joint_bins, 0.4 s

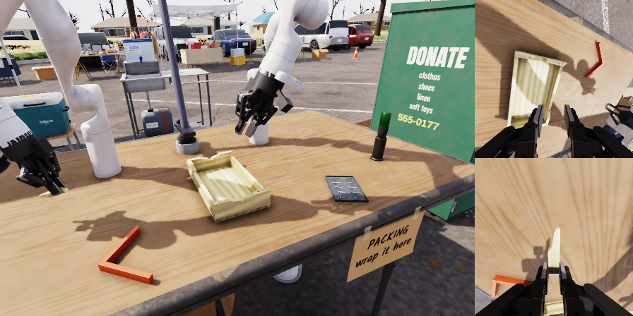R joints -2 27 49 128 -43 55 -27, 328 -433 119, 7 31 -95, -95 32 4, 16. L joints -6 31 -33 90 -13 59 -29, 481 65 239, -11 -46 -88, 24 -87 42, 32. Camera 1073 -218 460, -83 35 -43, 41 91 -4

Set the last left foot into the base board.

142 111 99 137 120 124 174 0 69 147 59 140 130 118 192 96
